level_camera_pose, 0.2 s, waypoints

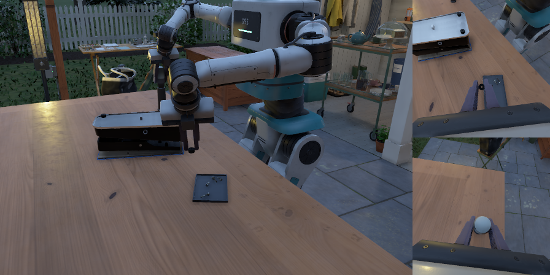R -219 376 1624, -21 86 46, 91 0 42, 37. L -43 390 890, 3 86 51, 100 -6 4, 17. Base. Camera 1282, 0 38 92, 100 0 0
R445594656479586546591500542037 L489598472503586551600494504017 B500500500

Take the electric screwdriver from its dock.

R445593656479586546591500542000 L478596479498586550599495513000
